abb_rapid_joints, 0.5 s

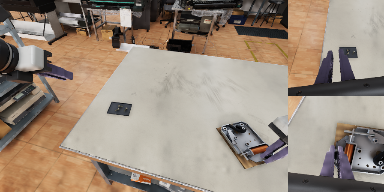R joints 90 82 -110 109 83 -71 -79, 372 -431 814, 0 0 -100, 96 28 0, 8. L joints 100 76 -88 125 -106 64 56, 514 277 1048, 64 -18 -74, -5 -98 19, 15. Torso joints 354. Base. Camera 151 4 1326, 71 3 -70, 4 -100 0
T_ROB_R: MoveAbsJ [90.4,82.0,-110.4,108.7,83.5,-70.9,-78.6], vmax, fine, tool0;
T_ROB_R: g_MoveTo 8.1;
T_ROB_L: MoveAbsJ [100.4,76.0,-88.4,125.4,-106.2,63.8,55.8], vmax, fine, tool0;
T_ROB_L: g_MoveTo 15.3;
Set_torso [354.4];
Set_base [0.0,0.0,0.0];

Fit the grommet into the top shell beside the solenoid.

T_ROB_R: MoveAbsJ [89.7,81.4,-110.6,107.8,83.6,-70.5,-80.7], vmax, fine, tool0;
T_ROB_R: g_MoveTo 0.0;
